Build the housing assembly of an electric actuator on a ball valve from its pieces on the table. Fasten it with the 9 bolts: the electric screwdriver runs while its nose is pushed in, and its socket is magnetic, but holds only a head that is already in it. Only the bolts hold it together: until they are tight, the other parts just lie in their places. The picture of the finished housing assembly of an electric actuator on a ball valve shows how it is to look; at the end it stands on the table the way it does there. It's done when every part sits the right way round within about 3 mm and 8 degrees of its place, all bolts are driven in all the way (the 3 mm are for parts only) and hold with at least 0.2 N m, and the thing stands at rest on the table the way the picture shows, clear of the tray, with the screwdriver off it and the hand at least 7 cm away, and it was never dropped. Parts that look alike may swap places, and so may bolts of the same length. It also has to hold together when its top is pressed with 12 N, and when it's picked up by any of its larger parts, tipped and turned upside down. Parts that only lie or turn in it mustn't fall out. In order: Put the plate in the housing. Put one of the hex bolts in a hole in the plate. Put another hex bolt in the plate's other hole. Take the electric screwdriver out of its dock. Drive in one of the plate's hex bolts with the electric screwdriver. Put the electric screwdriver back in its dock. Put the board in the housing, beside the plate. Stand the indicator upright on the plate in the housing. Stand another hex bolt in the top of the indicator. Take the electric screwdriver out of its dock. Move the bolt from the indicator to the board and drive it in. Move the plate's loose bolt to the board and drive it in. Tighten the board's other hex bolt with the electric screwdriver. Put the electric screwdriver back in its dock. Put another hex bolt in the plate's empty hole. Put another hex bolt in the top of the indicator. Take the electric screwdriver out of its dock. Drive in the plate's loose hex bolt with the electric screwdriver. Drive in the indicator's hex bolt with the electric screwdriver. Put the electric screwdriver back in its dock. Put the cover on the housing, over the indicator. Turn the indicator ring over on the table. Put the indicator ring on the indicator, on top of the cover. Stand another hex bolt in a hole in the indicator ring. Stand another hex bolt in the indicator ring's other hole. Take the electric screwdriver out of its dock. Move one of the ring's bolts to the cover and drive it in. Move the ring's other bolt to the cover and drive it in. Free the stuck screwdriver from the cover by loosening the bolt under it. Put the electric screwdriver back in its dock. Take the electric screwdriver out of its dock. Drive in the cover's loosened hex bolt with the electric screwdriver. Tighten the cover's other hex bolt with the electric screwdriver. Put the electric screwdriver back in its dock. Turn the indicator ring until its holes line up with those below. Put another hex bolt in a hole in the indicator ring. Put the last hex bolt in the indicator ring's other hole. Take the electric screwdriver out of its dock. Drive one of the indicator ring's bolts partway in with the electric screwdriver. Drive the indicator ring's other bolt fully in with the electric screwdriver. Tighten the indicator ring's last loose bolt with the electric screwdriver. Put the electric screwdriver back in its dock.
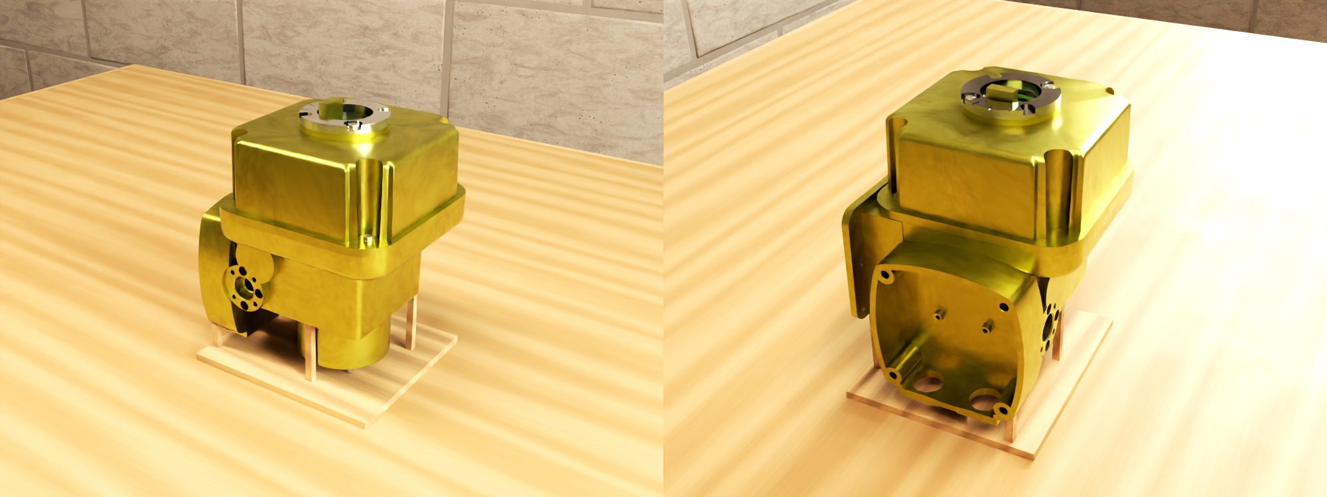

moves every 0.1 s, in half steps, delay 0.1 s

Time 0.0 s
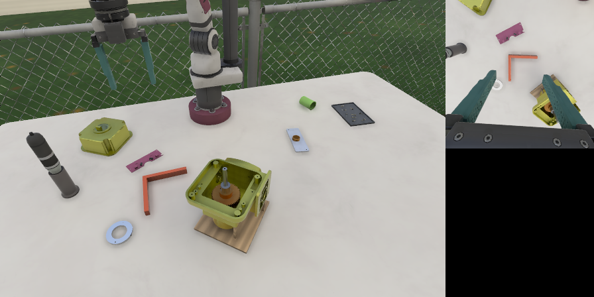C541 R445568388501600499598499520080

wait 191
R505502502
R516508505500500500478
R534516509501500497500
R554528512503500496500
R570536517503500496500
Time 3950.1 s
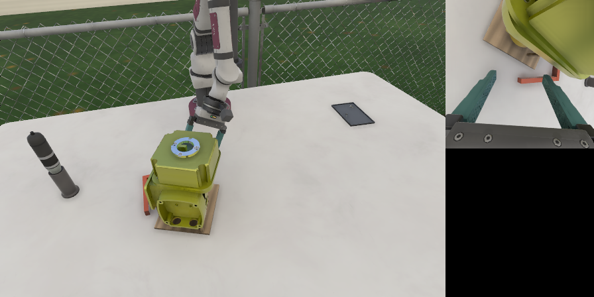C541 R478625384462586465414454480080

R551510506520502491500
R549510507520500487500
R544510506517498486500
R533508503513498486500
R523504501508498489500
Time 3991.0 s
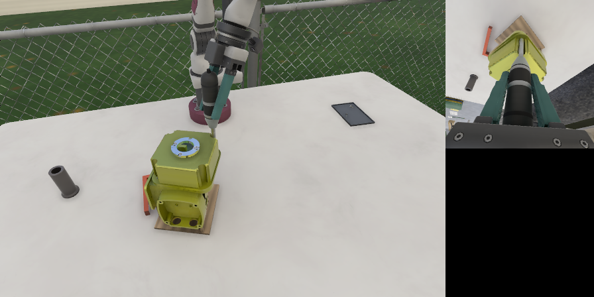C541 R490576367467591475558499419036

R502494499
R502494499
R500492500
R500490500
R500490500
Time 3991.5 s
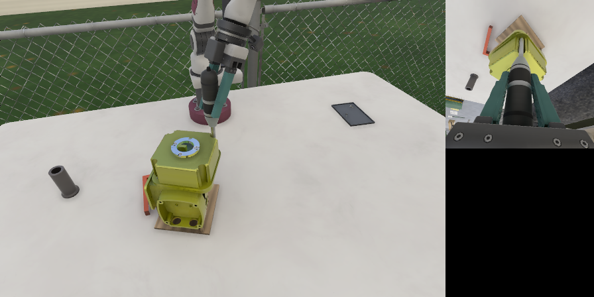C541 R490575367466591475558499419036

R499488498
R499488498
R500488500
R501490502
R501492502
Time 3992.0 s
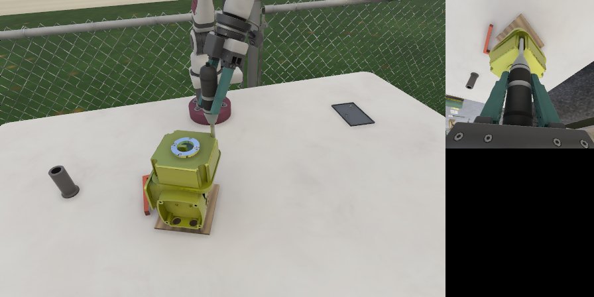C541 R490572367467591475558499419036

R502494499
hold
hold
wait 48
R500500500
R500502500
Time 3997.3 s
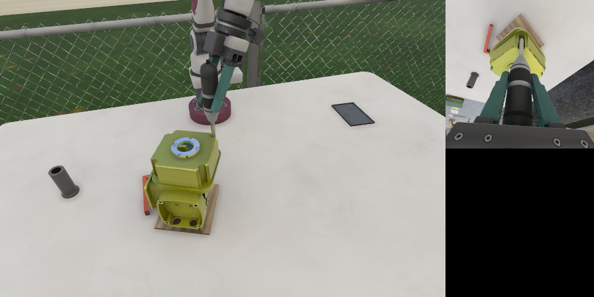C541 R490571367466591475558499419036

R500504500
R498506501
R498506501
R501504502
R501504502
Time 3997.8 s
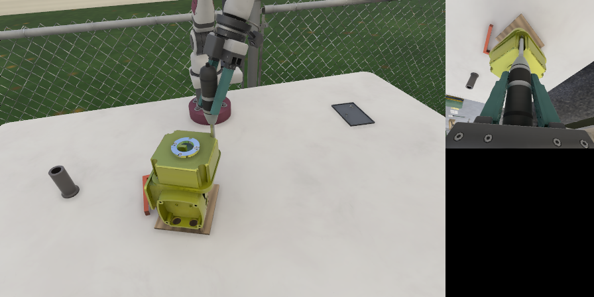C541 R490573367466591475558499419036

R501504502
R500506500
R500506500
R500504500
R501502502
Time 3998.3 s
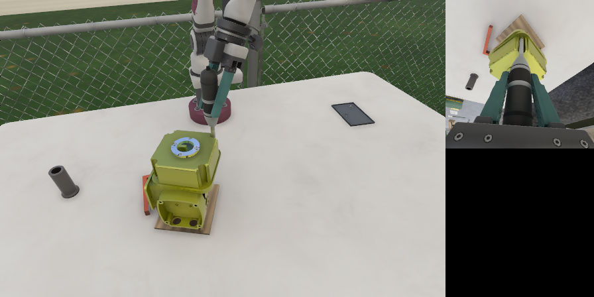C541 R490575367466591475558499419036

hold
R500500500
R500502500
hold
R500500500
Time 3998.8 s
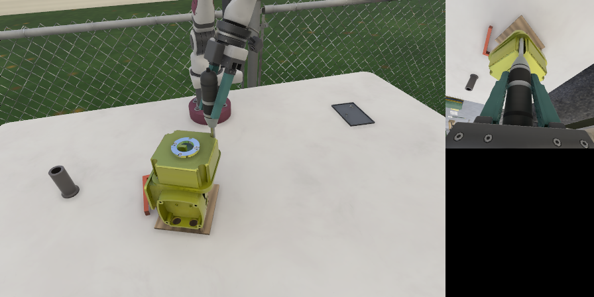C541 R490576367466591475558499419036

R500502500
hold
R500504500
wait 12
R500504500
hold
R500506500
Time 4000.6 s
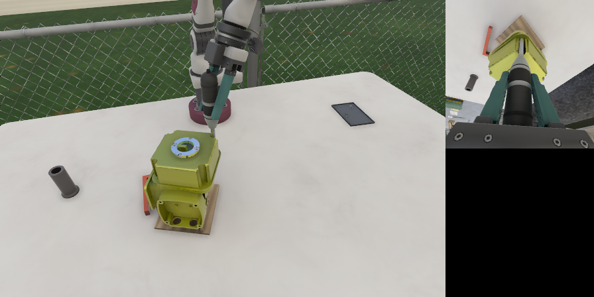C541 R490576367466591475558499419036

hold
R500506500
hold
hold
hold
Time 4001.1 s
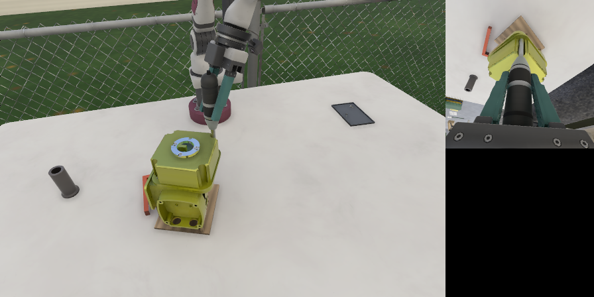C541 R490577367467591475558499419036

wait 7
R498500501
hold
R498498501
hold
hold
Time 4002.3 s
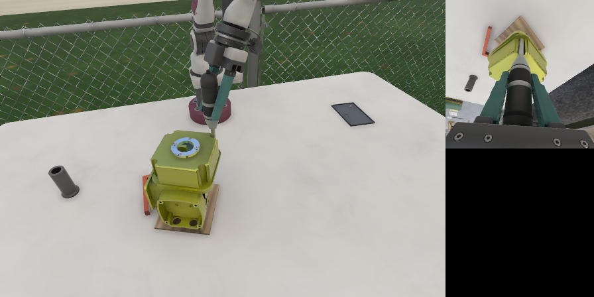C541 R490577367467591475558499419036

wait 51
R500498500
R500496500
hold
R500494500
R500494500
